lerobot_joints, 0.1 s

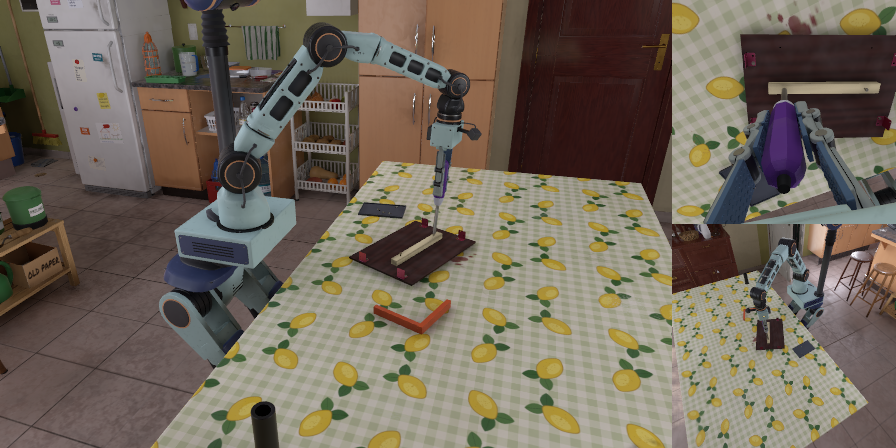R joints -29 33 4 81 -2 69 42, 490 287 183, -5 -2 -100, -16 -99 3, 28. Torso joints 279. Base. Camera 677 -1083 726, -31 85 -43, 94 33 -3
{"j1.pos": -29.4, "j2.pos": 33.3, "j3.pos": 3.6, "j4.pos": 81.2, "j5.pos": -2.0, "j6.pos": 68.9, "j7.pos": 42.4, "grip.pos": 21, "t1.pos": 278.7, "forward.pos": 0.0, "left.pos": 0.0, "turn_left.pos": 0.0}

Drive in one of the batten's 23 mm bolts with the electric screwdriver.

{"j1.pos": -29.5, "j2.pos": 33.6, "j3.pos": 3.6, "j4.pos": 81.6, "j5.pos": -2.0, "j6.pos": 68.2, "j7.pos": 42.5, "grip.pos": 1, "t1.pos": 278.5, "forward.pos": 0.1, "left.pos": 0.1, "turn_left.pos": 0.0}
